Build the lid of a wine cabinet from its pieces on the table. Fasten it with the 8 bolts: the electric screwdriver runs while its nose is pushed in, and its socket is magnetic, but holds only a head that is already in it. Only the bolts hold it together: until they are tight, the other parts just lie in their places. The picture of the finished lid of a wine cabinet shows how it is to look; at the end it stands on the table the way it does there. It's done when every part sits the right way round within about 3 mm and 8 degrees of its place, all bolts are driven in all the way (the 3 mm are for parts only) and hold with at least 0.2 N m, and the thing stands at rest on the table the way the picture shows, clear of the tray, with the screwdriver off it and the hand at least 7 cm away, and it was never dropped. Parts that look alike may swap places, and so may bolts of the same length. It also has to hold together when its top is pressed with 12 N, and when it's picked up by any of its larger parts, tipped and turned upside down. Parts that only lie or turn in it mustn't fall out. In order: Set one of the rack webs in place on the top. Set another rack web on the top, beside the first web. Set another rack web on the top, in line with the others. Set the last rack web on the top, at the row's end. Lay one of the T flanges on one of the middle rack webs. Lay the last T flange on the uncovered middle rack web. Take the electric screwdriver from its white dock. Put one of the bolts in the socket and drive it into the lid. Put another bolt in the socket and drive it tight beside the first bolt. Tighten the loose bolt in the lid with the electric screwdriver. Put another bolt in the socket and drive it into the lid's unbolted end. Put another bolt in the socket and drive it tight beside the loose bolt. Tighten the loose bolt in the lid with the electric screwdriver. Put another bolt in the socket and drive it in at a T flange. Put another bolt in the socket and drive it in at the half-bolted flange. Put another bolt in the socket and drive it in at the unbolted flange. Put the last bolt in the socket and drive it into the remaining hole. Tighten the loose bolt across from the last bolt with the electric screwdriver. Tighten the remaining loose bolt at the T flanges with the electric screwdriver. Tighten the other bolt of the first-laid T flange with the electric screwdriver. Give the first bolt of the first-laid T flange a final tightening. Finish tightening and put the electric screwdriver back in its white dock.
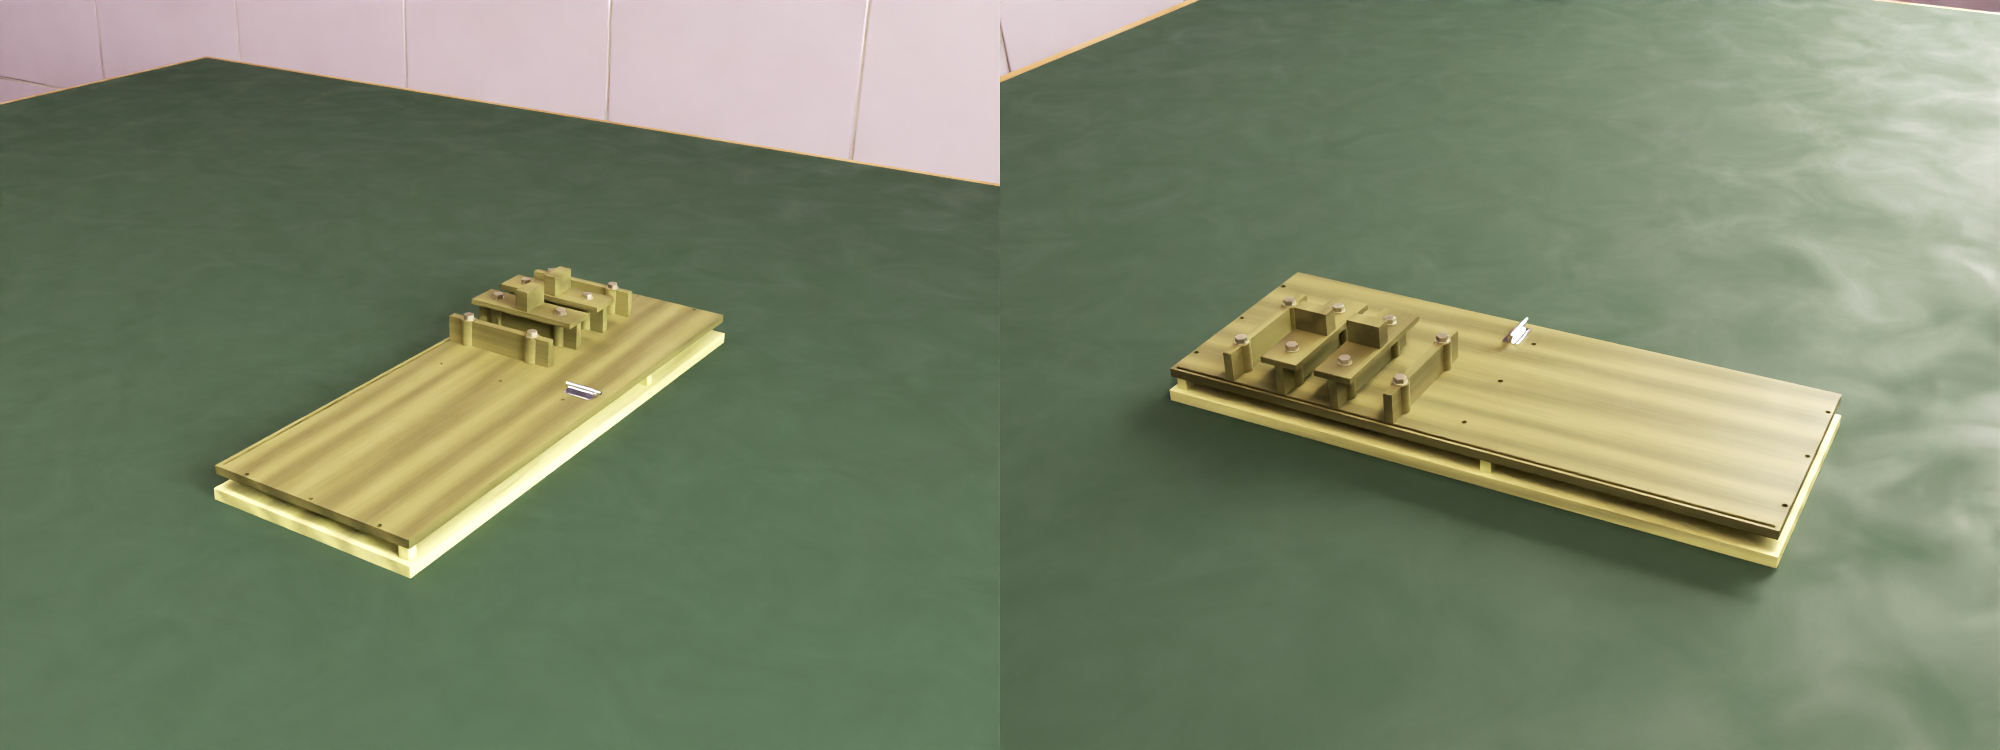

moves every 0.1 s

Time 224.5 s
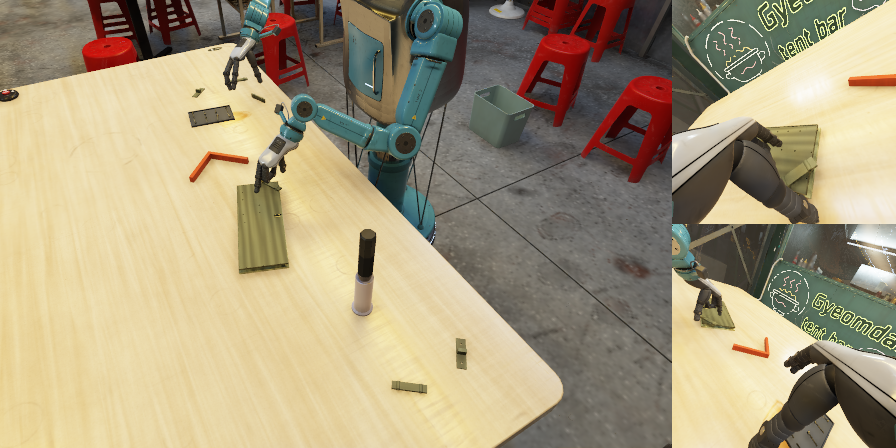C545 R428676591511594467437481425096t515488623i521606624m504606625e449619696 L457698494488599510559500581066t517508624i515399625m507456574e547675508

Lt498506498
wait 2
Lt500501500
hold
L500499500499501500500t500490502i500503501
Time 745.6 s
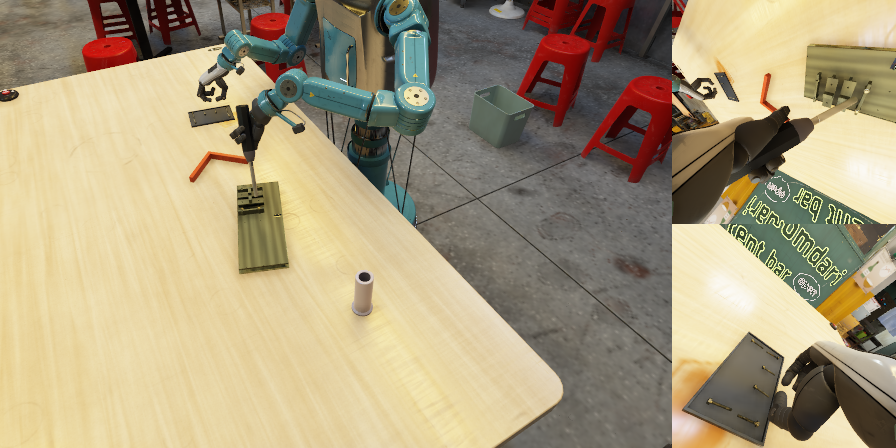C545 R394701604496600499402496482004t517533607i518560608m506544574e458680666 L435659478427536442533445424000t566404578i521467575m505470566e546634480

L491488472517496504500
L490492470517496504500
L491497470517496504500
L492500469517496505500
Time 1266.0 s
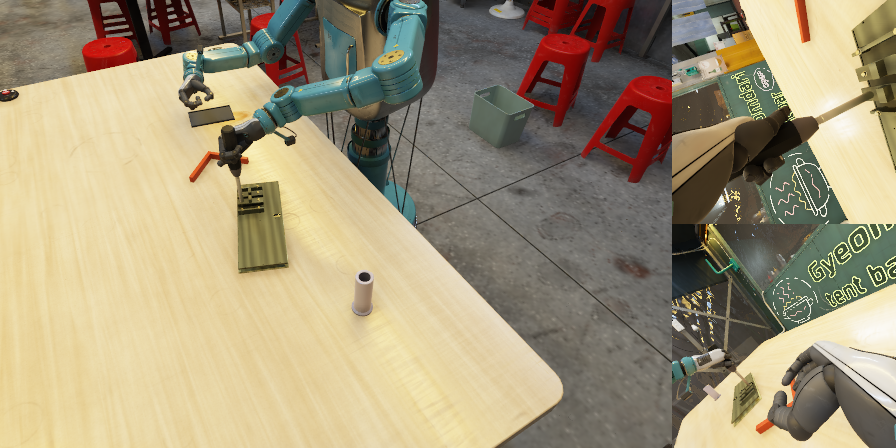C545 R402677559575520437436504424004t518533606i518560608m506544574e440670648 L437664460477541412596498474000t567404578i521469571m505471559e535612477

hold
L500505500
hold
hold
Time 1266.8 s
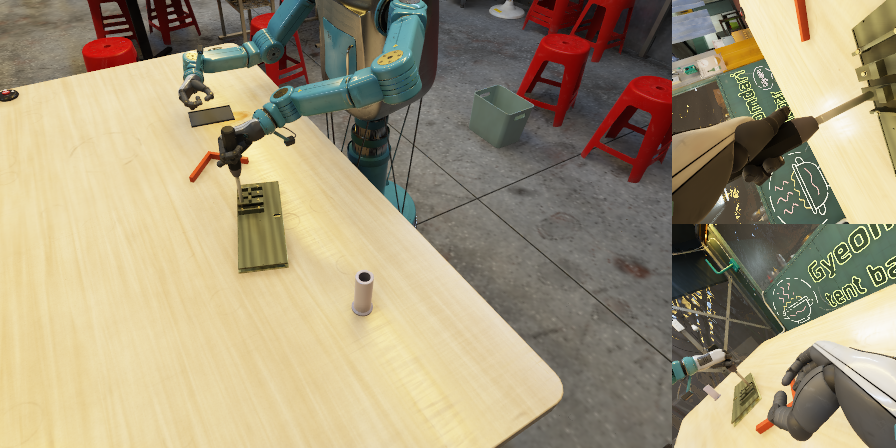C545 R402677559575519437436504424004t518533606i518560608m506544574e440670648 L437664460478541411597498475000t566404578i521469570m505471558e534613478

hold
hold
hold
hold
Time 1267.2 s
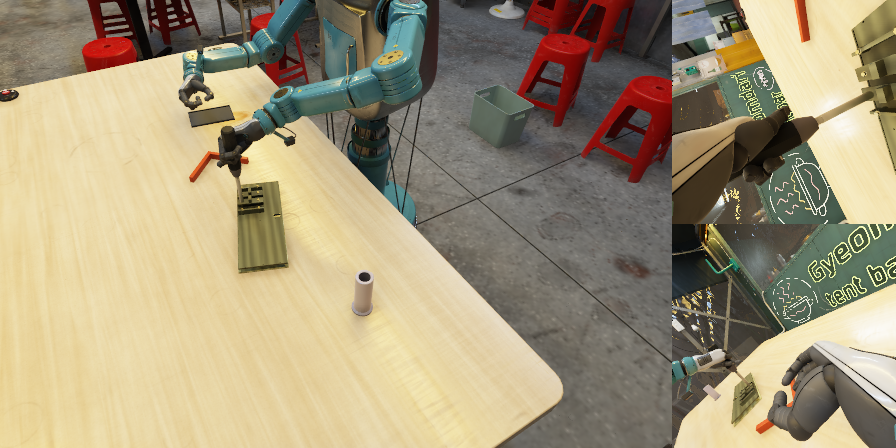C545 R402677559575520437436504424004t518533606i518560608m506544574e440670648 L437664460477541412597498474000t566404578i521469571m505471559e535612477

hold
hold
hold
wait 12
L500501500
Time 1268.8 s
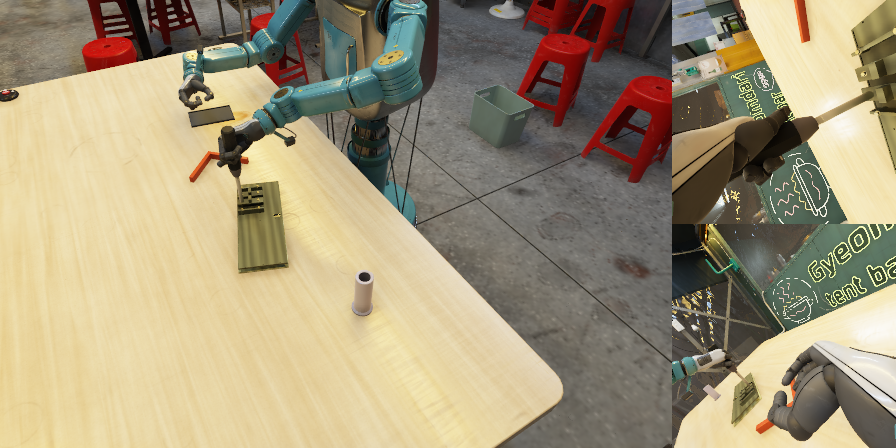C545 R402677559575520437436504424004t518533606i518560608m506544574e440670648 L437664460477541412596498474000t566404578i521469571m505471559e535612477

L500498500
L500497501
L499497505497500500500
L498496514490500499500
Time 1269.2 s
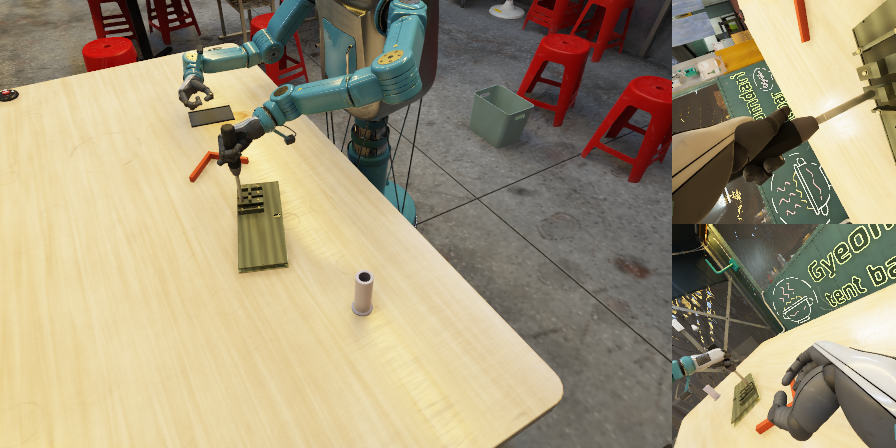C545 R401677559575520437436504424004t518533606i518560608m506544574e440670648 L437663461477538410596496474000t567404578i521469571m505471559e535612477

L496496523485500498500
L495497527482500497500e473503507
L495499527482500497500
L496500525483500497500
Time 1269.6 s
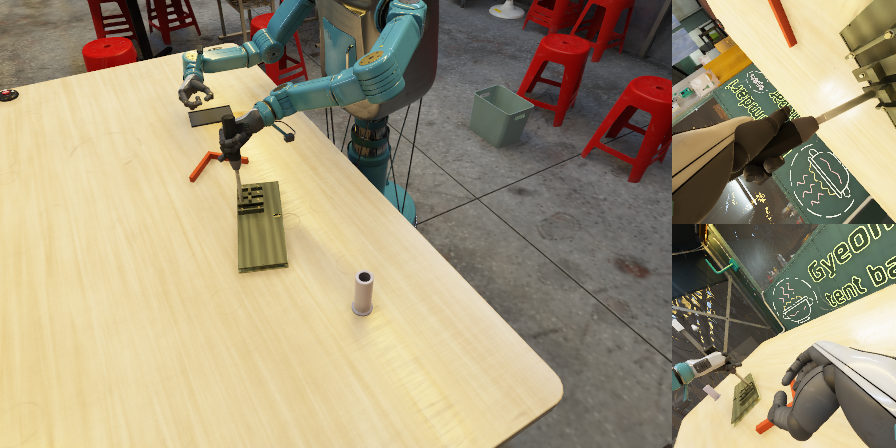C545 R401677559575520437436504424004t518533606i518560608m506544574e440670648 L435661471478515404596485476000t567404578i521469571m505471559e525614480

L496501524484500498500
L496501523485500498500
L497501521486499498500
L497500516490499498500e480503509
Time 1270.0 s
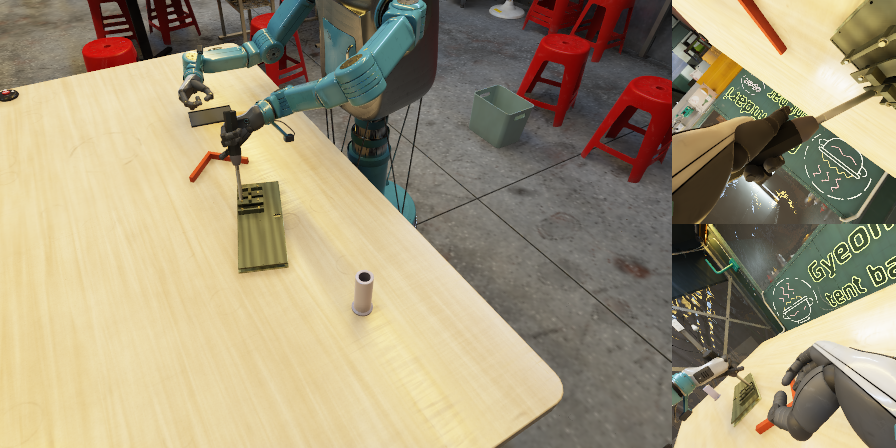C545 R401677559575520437436504424004t518533606i518560608m506544574e440670648 L433661480478495402595477480000t567404578i521469571m505471560e516617484

L498498511494500499500
L499495506
L500493504
L500490504
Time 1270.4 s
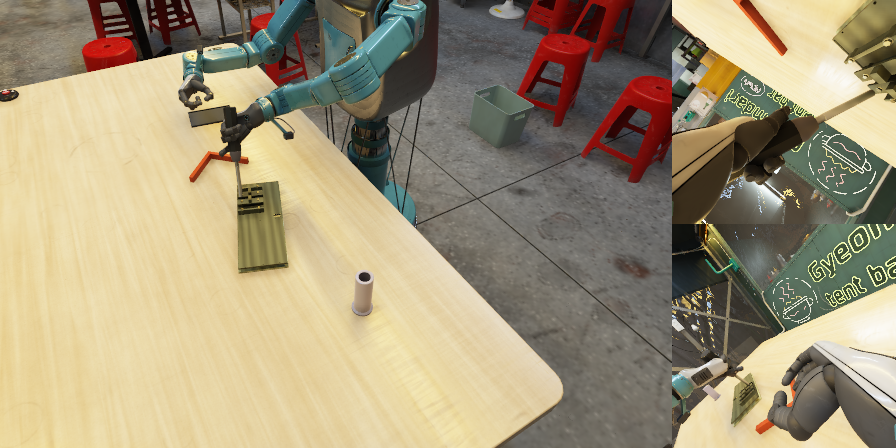C545 R401677559575520437436504424004t518533606i518560608m506544574e440670648 L433658483478491403595476481000t567404578i521469571m505471560e512617485

L499490504
L499493503
L500497501
hold
hold
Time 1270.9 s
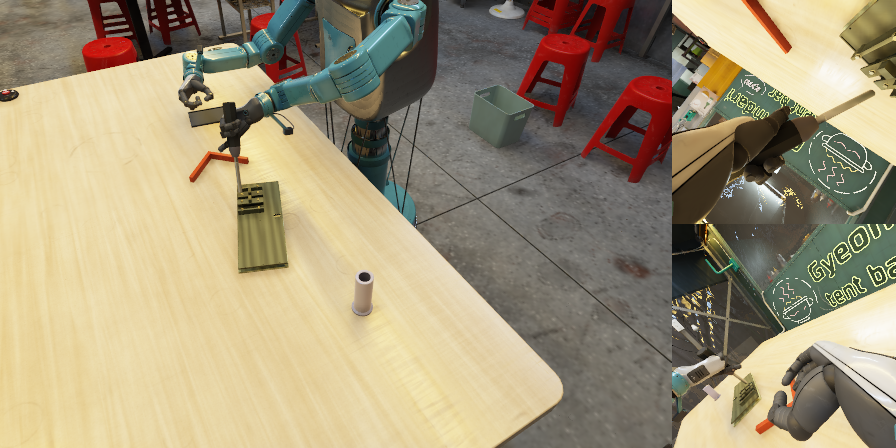C545 R401677559575519437436504424004t518533606i518560608m506544574e440670648 L433656484478492403595476481000t567404578i521469571m505471560e512616485

hold
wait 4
L501496499502499500500
L503491497506498501500
L508488490511497502500
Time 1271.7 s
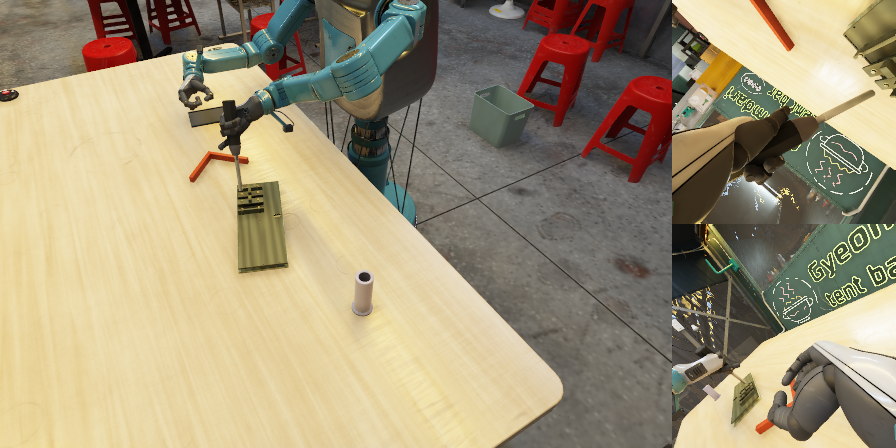C545 R401677559575519437436504424004t518533606i518560608m506544574e440670648 L434654483480496402596478481000t567404578i521469571m505471560e513615484

L514489482515497503500
L518493475517496504500e533490487
L521497473518495504500
L521501472517495504500
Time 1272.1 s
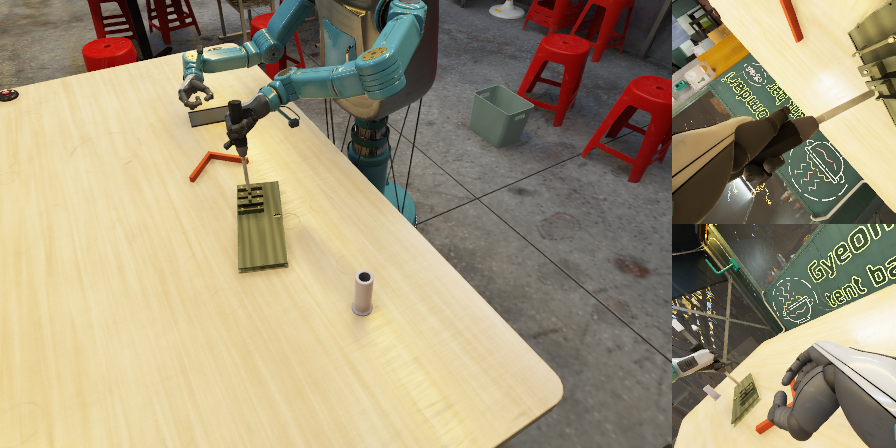C545 R401677559575519437436504424004t518533606i518560608m506544574e440670648 L442653472486519403598488483000t567404578i521469571m505471560e526611479

L521505472517496504500
L518508473516496504500
L514510478514497503500e525499496
L508511485510498502500
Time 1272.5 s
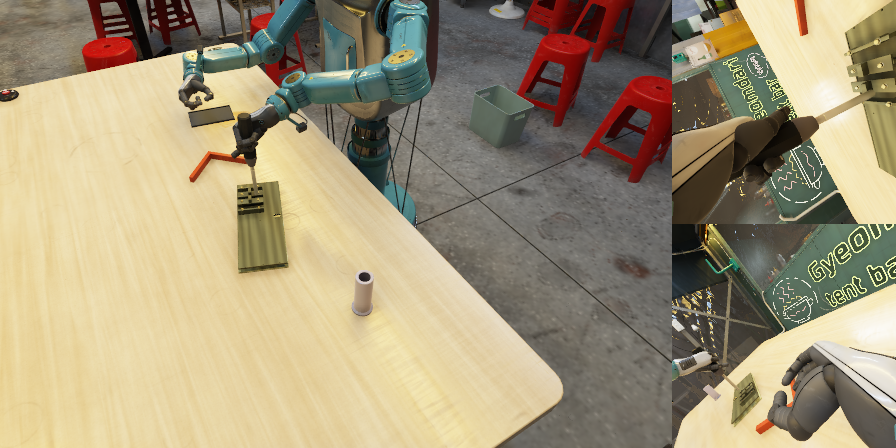C545 R402677559575519437436504424004t518533606i518560608m506544574e440670648 L449658462489537408599496486000t567404578i521469571m505471560e540611477

L503512493505499501500
L501509499
L501505501501500500500
hold
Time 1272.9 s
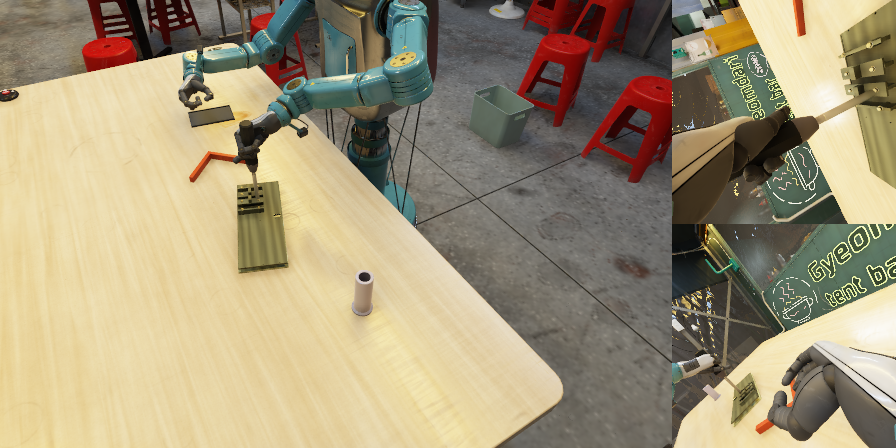C545 R401677559575520437436504424004t518533606i518560608m506544574e440671648 L449661462489540409599497487000t567404578i521469571m505471560e541613477

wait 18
L500500501
L500501501
L500502501
L500502501
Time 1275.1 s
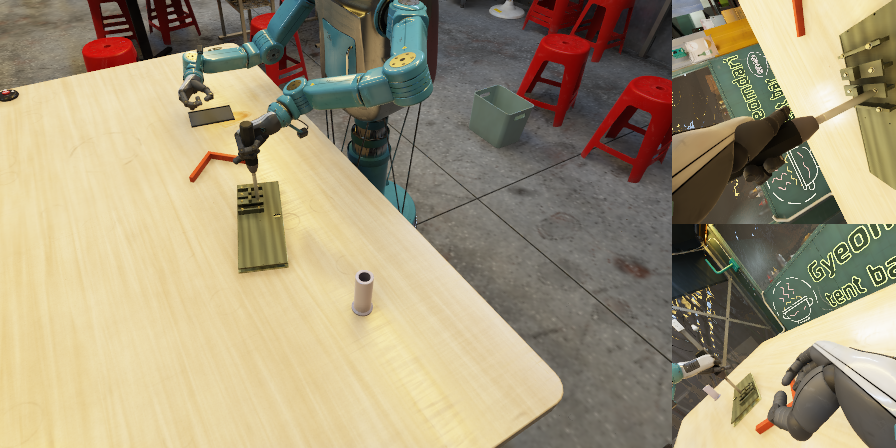C545 R401677559575520437436504424004t518533606i518560608m506544574e440671648 L449662462489540409599497487000t567404578i521469571m505471560e541613477

L501502501
L501503500
L500503500
L500505499
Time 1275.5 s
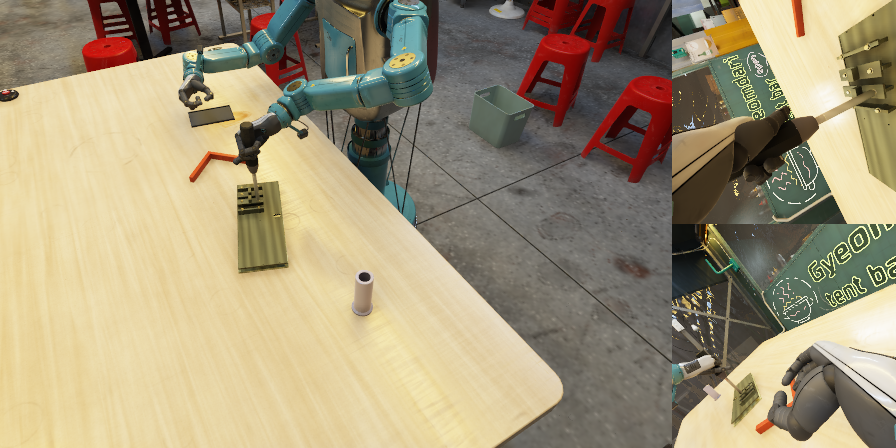C545 R401677559575520437436504424004t518533606i518560608m506544574e440671648 L449662462489540409599497487000t567404578i521469571m505471560e541613477

L500506499
L500506500
hold
L500505500
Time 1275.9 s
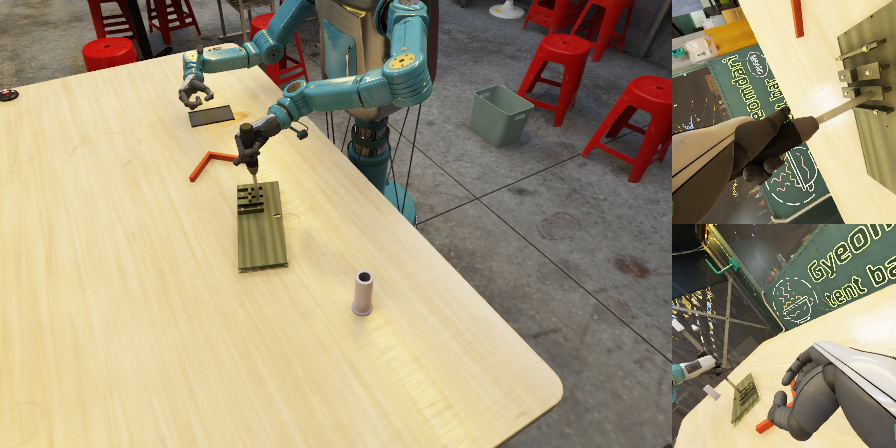C545 R402677559575520437436504424004t518533606i518560608m506544574e440671648 L449663462489541409599497487000t567404578i521469571m505471559e540614477

L500505500
L500506500
hold
hold
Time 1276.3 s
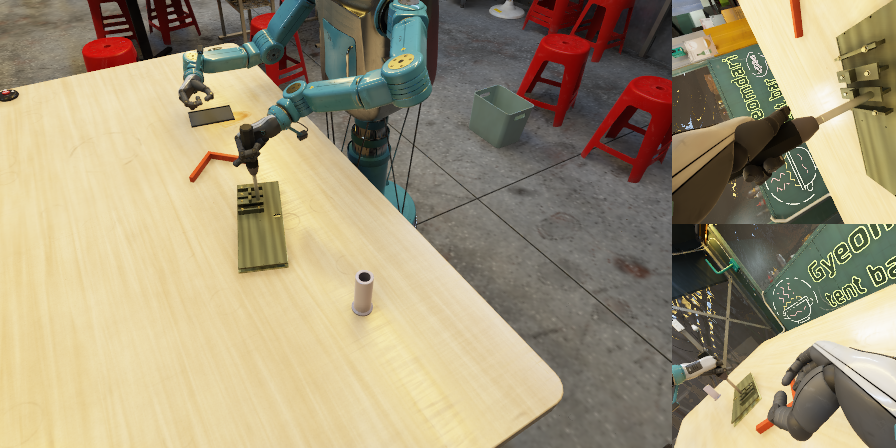C545 R402677559575519437436504424004t518533606i518560608m506544574e440671648 L449664462489541409599497487000t567404578i521469571m505471559e540614477

L501505499
hold
hold
L500504500
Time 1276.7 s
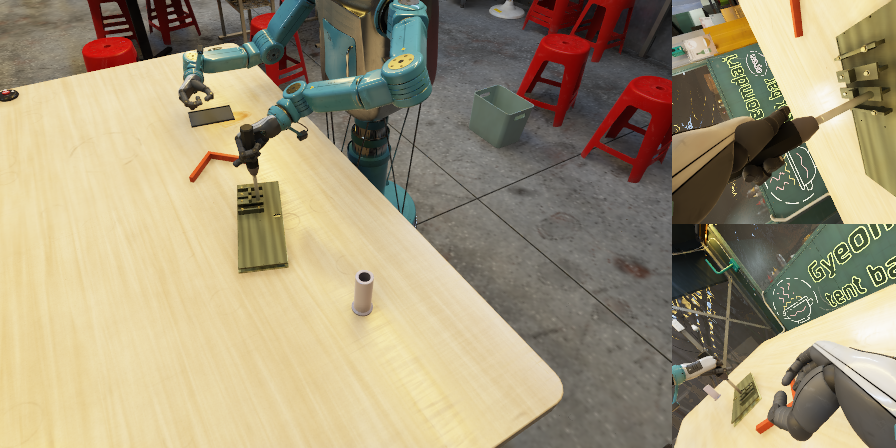C545 R402677559575519437436504424004t518533606i518560608m506544574e440671648 L449664461490541409599497488000t566404578i521469570m505471558e540614477

hold
hold
hold
hold
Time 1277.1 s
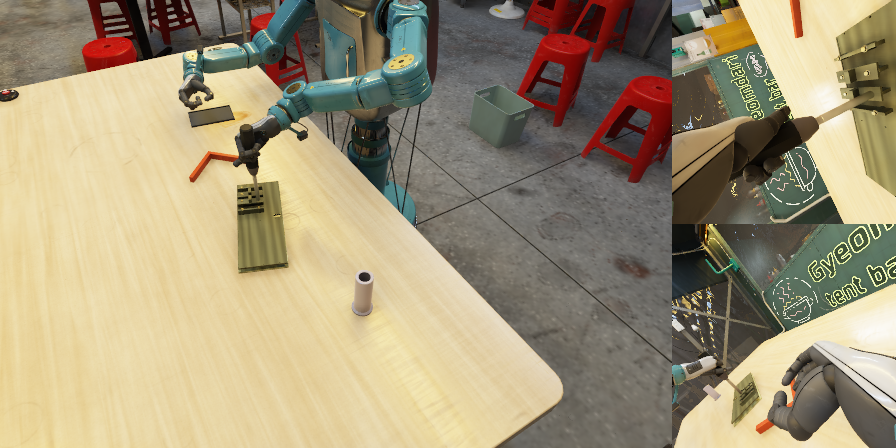C545 R402677559575519437436504424004t518533606i518560608m506544574e440671648 L449664462489541409599497487000t567404578i521469571m505471559e540614477

L500505500
hold
hold
hold
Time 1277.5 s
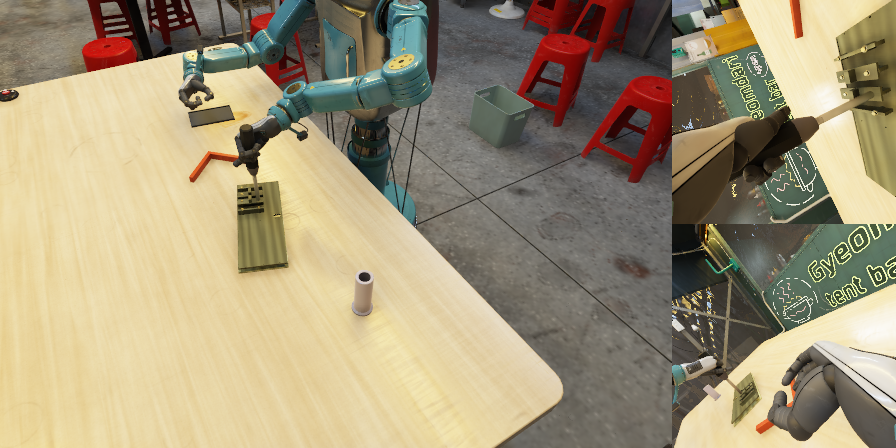C545 R402677559575520437436504424004t518533606i518560608m506544574e440671648 L449664462489541409599497487000t567404578i521469571m505471559e540614477

hold
hold
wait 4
L501502500
L501499500
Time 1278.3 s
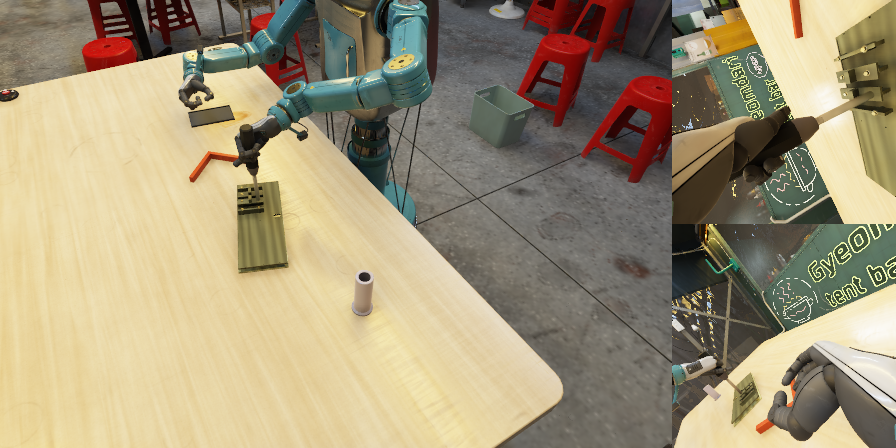C545 R402677559575519437436504424004t518533606i518560608m506544574e440671648 L449664462489541409599497487000t567404578i521469571m505471559e540614477

L501498501
L500497501
L499497507495500500500
L497496516489500499500e482501503
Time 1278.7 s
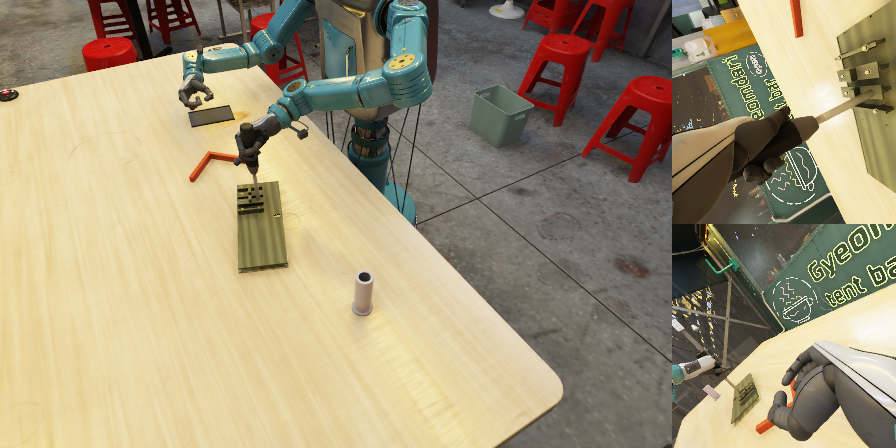C545 R401677559575520437436504424004t518533606i518560608m506544574e440671648 L449663462489539408599496487000t567404578i521469571m505471560e540614477

L496496523484500497500
L496497526482500497500
L496499526483500497500
L496500525483500497500
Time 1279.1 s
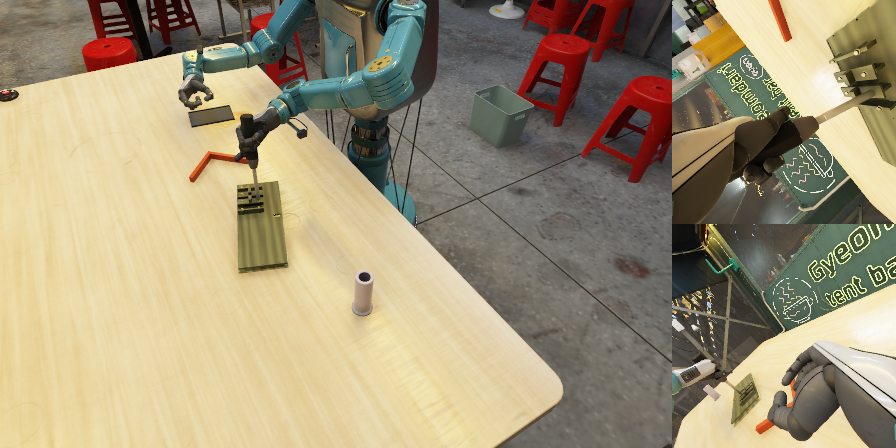C545 R401677559575520437436504424004t518533606i518560608m506544574e440670648 L448661472490516402599489488000t567404578i521469571m505471560e529616479

L496501525484500497500
L497502523484500498500e469509512
L497502519487499498500
L497499514490499498500
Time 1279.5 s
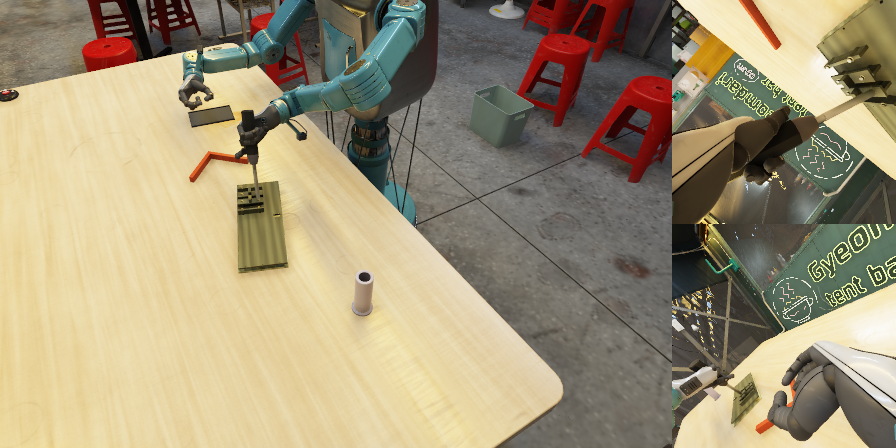C545 R401677559575519437436504424004t518533606i518560608m506544574e440671648 L446661481490494401598483491000t567404578i521469571m505471560e517620483

L498497510495500499500
L499495507498500500500
L499493505
L498490504
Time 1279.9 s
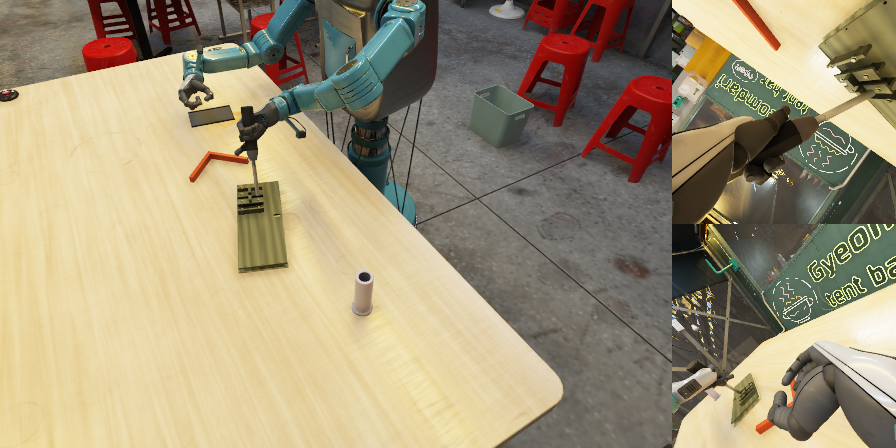C545 R401677559575520437436504424004t518533606i518560608m506544574e440671648 L445659484491489401598482493000t567404578i521469571m505471560e514621485

L498490503
hold
hold
hold
hold
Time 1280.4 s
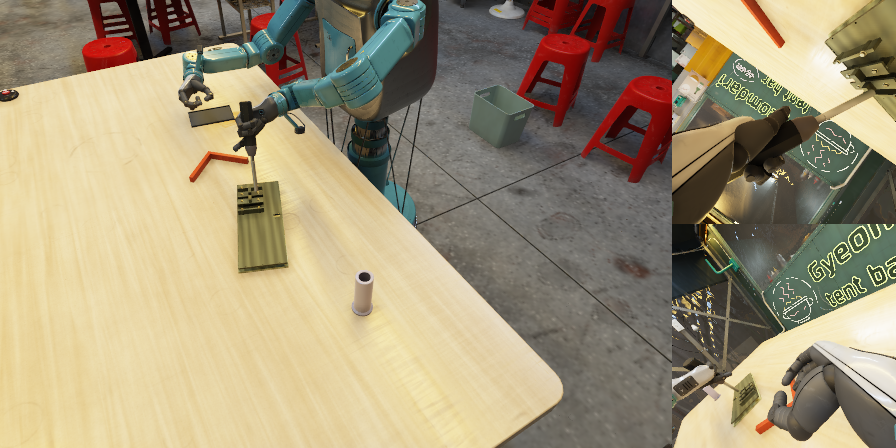C545 R401677559575519437436504424004t518533606i518560608m506544574e440671648 L445656485491489401598482493000t567404578i521469571m505471560e514620485

hold
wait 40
L500496499502500500500
L499490496506500501500
L497487489511500502500
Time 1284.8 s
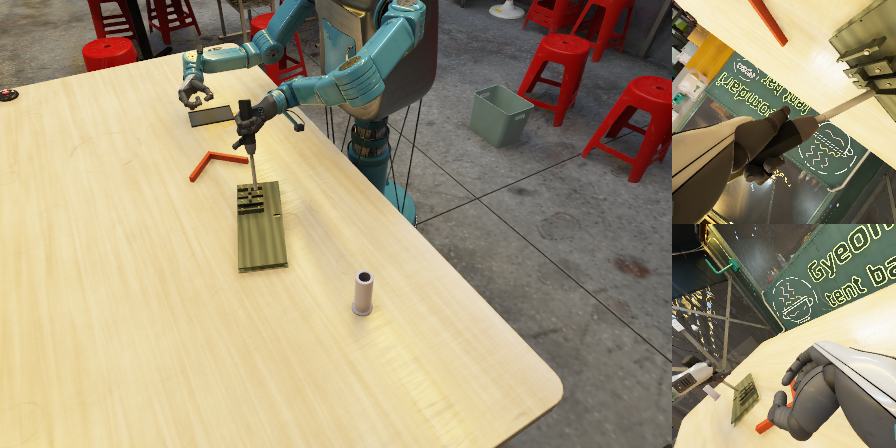C545 R401677559575519437436504424004t518533606i518560608m506544574e440671648 L445654484491494401598484492000t567404578i521469571m505471560e515618484

L494488480515500503500
L492492472517500503500e524486490
L491495468518501503500
L490499468518501503500
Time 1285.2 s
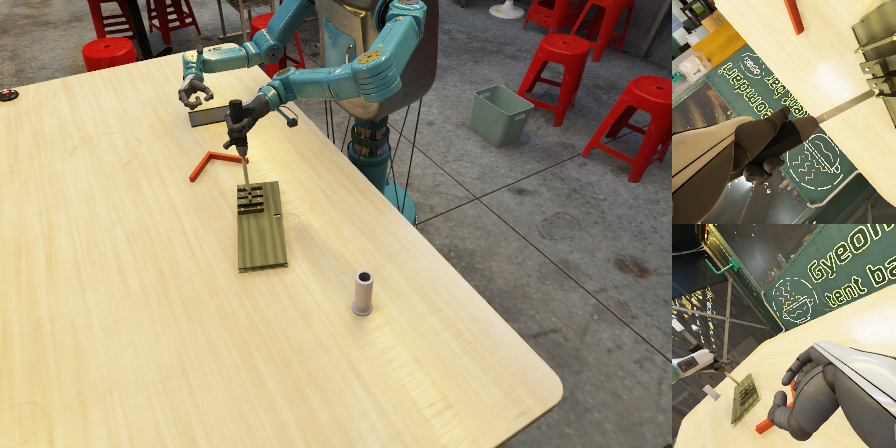C545 R401677559575520437436504424004t518533606i518560608m506544574e440670648 L441653472490517402599490489000t567404578i521469571m505471560e524613480

L491504468518501503500
L493508471517500503500
L496511475515500503500
L498512484510501502500
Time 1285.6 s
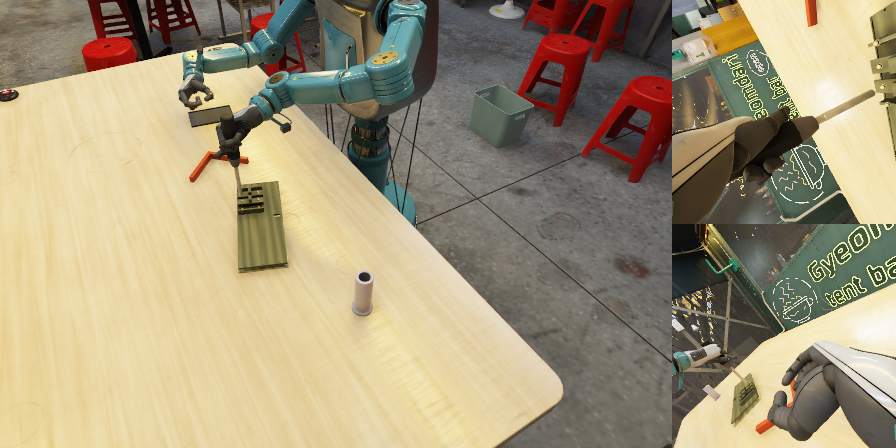C545 R401677559575519437436504424004t518533606i518560608m506544574e440670648 L439657461490537408599497488000t567404578i521469571m505471560e531613478

L500511493505501501500
L501509499e500501500
hold
hold
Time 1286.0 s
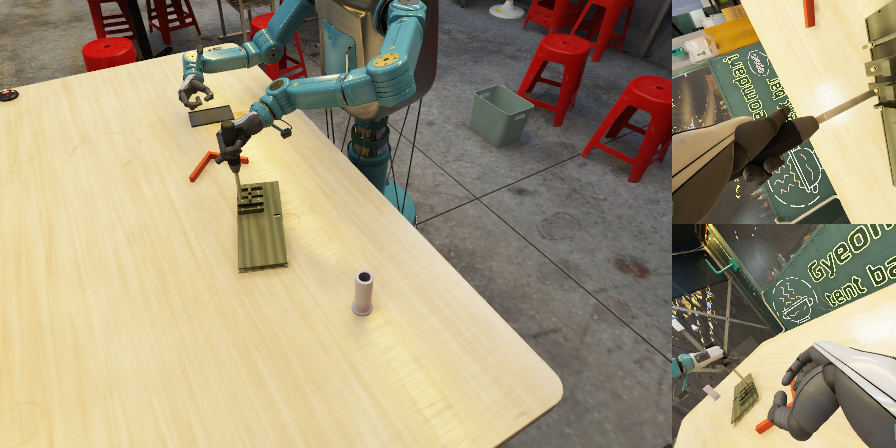C545 R401677559575519437436504424004t518533606i518560608m506544574e440670648 L439660460489539409599497487000t567404578i521469571m505471560e532614478

L500500501501500500500
hold
hold
L500499500
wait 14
L500500500
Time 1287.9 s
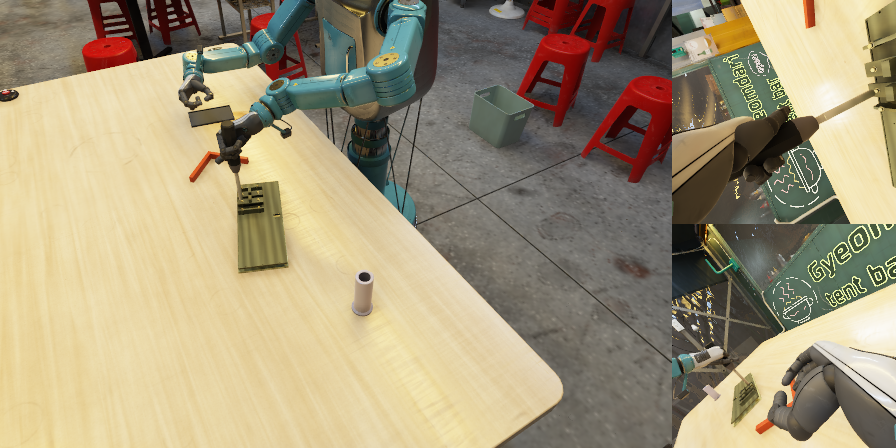C545 R401677559575519437436504424004t518533606i518560608m506544574e440670648 L439661460489539409599498487000t567404578i521469571m505471560e532614478

L500502500
L500503501
L501502501
L501502501
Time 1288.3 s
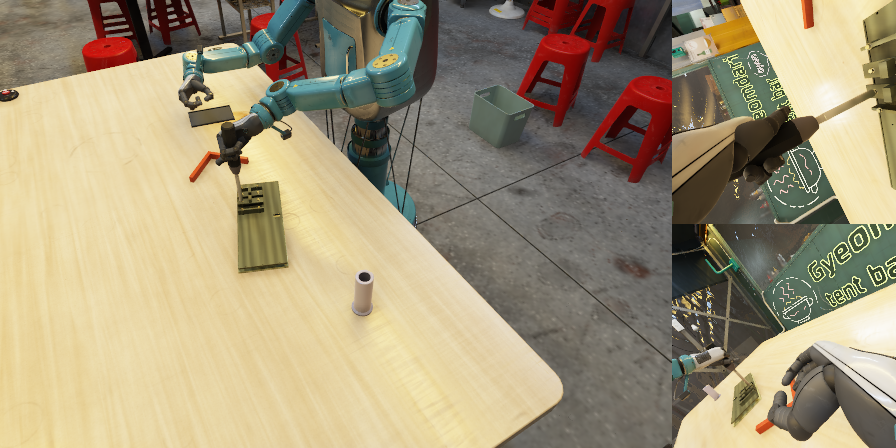C545 R401677559575520437436504424004t518533606i518560608m506544574e440670648 L439662460489539409599498487000t567404578i521469571m505471560e532614478

L501502500
L500502500
L500504499
L500505499
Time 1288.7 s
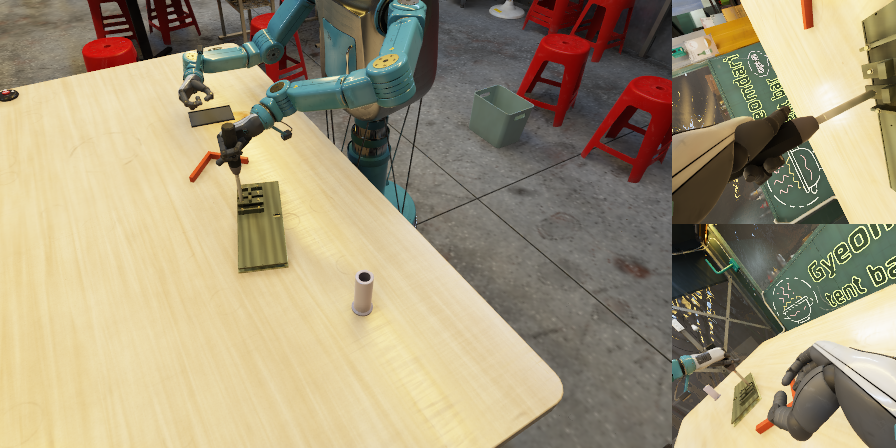C545 R401677559575520437436504424004t518533606i518560608m506544574e440670648 L439662460489540409599498487000t567404578i521469571m505471560e532615478

L501506499
hold
hold
L500504499
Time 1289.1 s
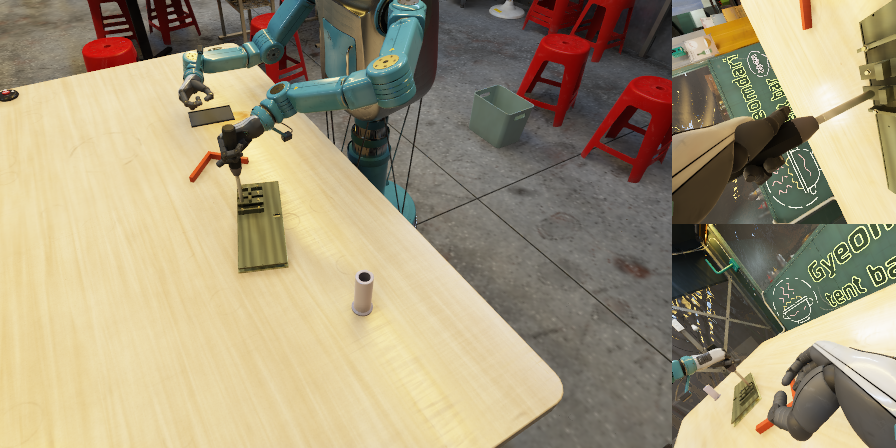C545 R401677559575520437436504424004t518533606i518560608m506544574e440670648 L439663460489540409599498487000t567404578i521469571m505471560e532615478

L500506499
L500506500
L500506500
hold
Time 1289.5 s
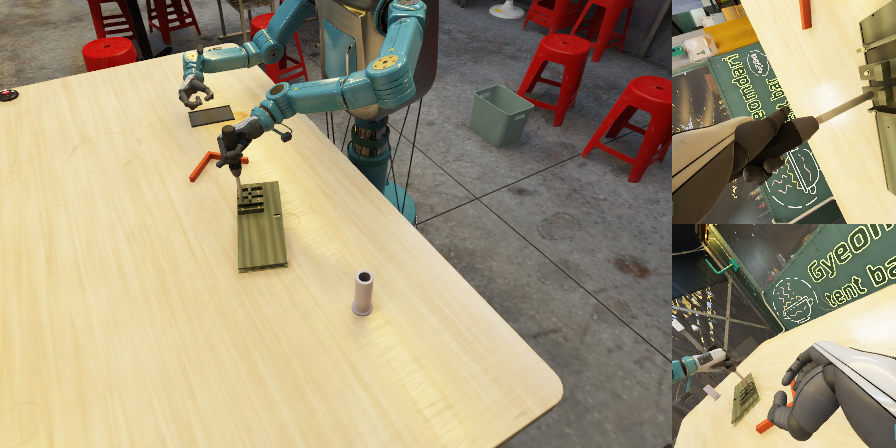C545 R402677559575519437436504424004t518533606i518560608m506544574e440670648 L439664460489540409599498487000t567404578i521469571m505471559e532615478

hold
hold
hold
hold
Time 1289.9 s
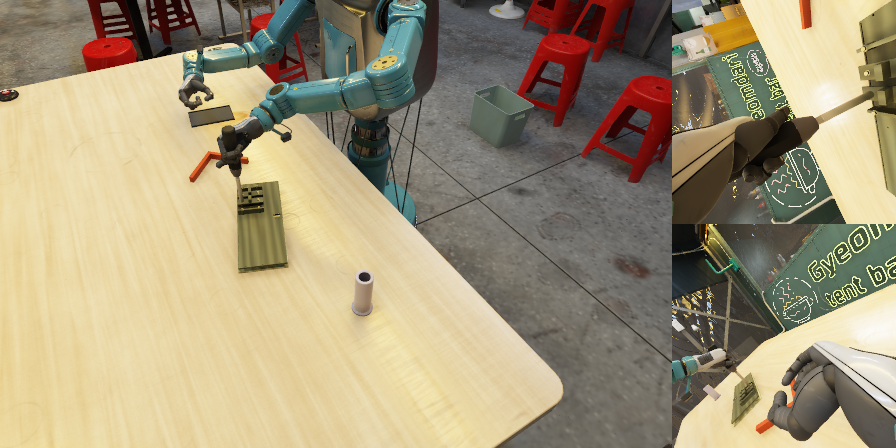C545 R402677559575519437436504424004t518533606i518560608m506544574e440670648 L439664460490541409599498488000t566404578i521469571m505471559e531616478

hold
hold
hold
L500505501
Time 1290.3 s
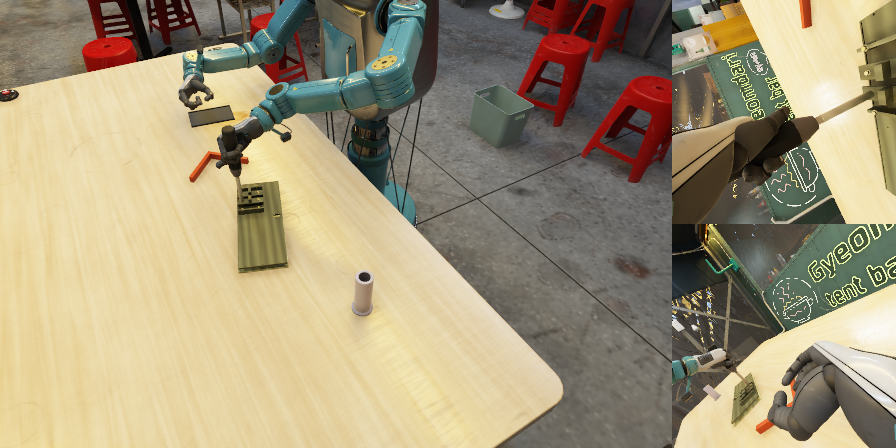C545 R402677559575519437436504424004t518533606i518560608m506544574e440670648 L439664460490540409599498488000t566404578i521469571m505471559e531616478

hold
hold
hold
hold
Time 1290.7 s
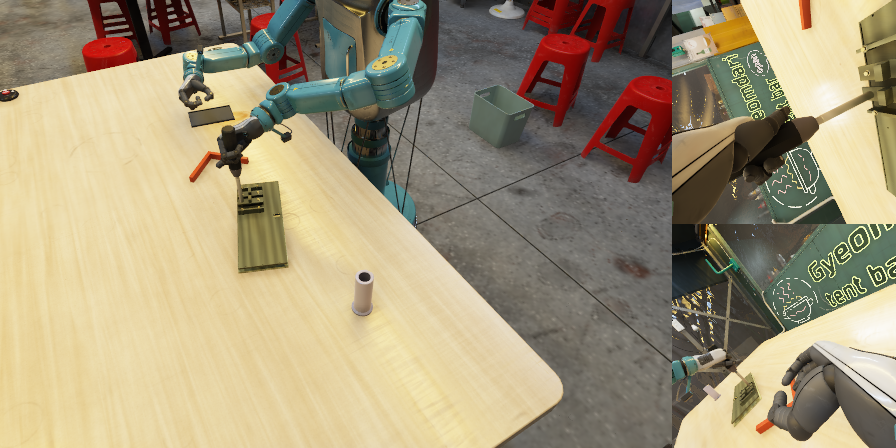C545 R402677559575520437436504424004t518533606i518560608m506544574e440670648 L439664460489540409599498487000t566404578i521469571m505471559e531616478

hold
hold
hold
hold
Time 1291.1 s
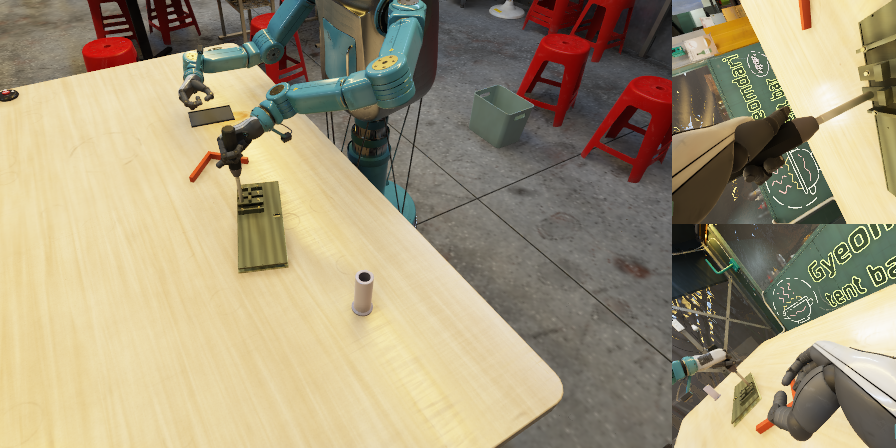C545 R402677559575520437436504424004t518533606i518560608m506544574e440670648 L439664460489540409599498487000t566404578i521469571m505471559e532616478

hold
L500504500
L500502500
L500498501
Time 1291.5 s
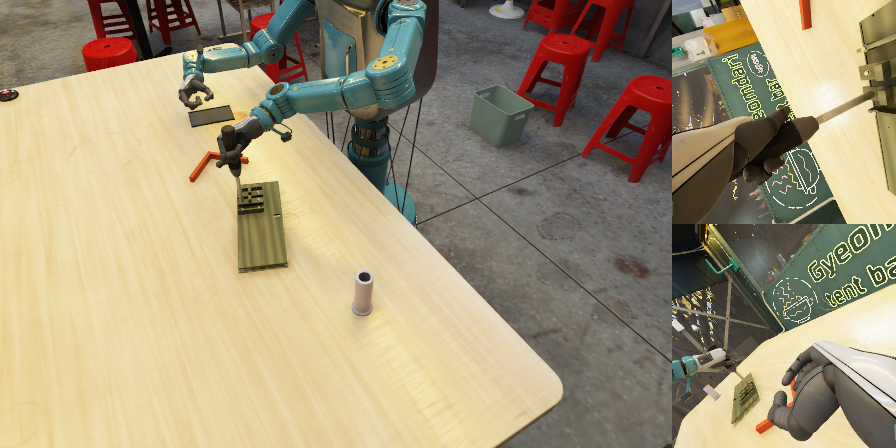C545 R402677559575519437436504424004t518533606i518560608m506544574e440670648 L439663460489540409599498487000t566404578i521469571m505471559e532615478

L501497501
L501498500500500500500
L502500493506500501500
L504503483513500503500
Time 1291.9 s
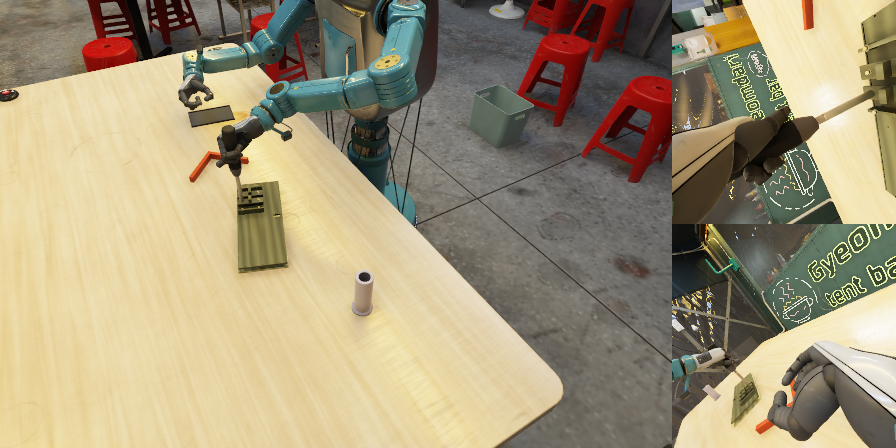C545 R401677559575519437436504424004t518533606i518560608m506544574e440670648 L439663458489545411599499487000t567404578i521469571m505471559e533615478

L505506478517500504500
L505509477519500503500e515495498
L503510478518500503500
L503510479518500503500
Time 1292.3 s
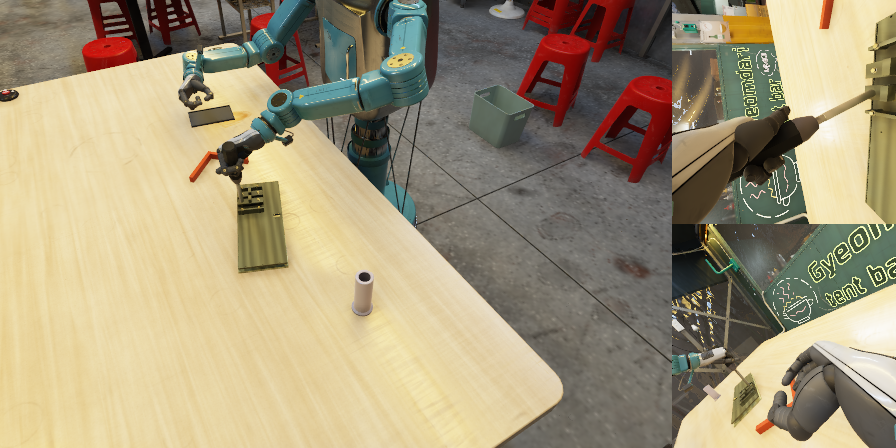C545 R401677559575520437436504424004t518533606i518560608m506544574e440670648 L441668450486565425599507488000t567404578i521469571m505471560e539614477

L503510480517501503500
L503510482516501503500
L503507486513500502500
L502503491509500502500
